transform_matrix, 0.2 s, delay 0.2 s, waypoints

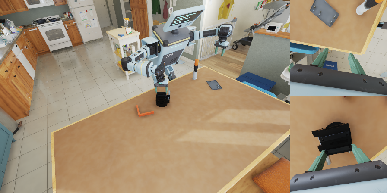R 460 -393 871, 1 2 -100, -64 -77 -2, 75. L 447 284 1009, 0 0 -100, -100 1 0, 60. Base. Camera 1273 -916 1617, -71 32 -63, 48 87 -11
right matrix: 0.766 -0.643 0.006 0.460 -0.643 -0.766 0.016 -0.393 -0.005 -0.016 -1.000 0.871; gripper: 0.075
left matrix: -0.011 -1.000 -0.003 0.447 -1.000 0.011 -0.002 0.284 0.002 0.003 -1.000 1.009; gripper: 0.060
base: 0.000 0.000 0.000

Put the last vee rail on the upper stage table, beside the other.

right matrix: 0.765 -0.644 0.008 0.462 -0.644 -0.765 0.007 -0.395 0.001 -0.011 -1.000 0.870; gripper: 0.065
